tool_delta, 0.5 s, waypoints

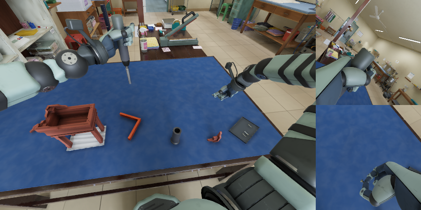R 287 456 464, -75 66 -2, 58 68 46, 0, tips 15 32 90, 17 43 91, 6 37 57, -8 35 50. L -57 135 408, 99 -8 15, 15 5 -99, 0, tips 30 -55 85, 16 -30 59, 5 -30 58, -7 -27 53. Base. Head -23 48. Camera 1359, 0 75 67, 100 0 0

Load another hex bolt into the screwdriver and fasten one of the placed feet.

R545444554555506469500t500502499i500498499m500500499r500501500 L499478576500500500500t499497498i501493486m500491488r498489491 B500500500 E501500
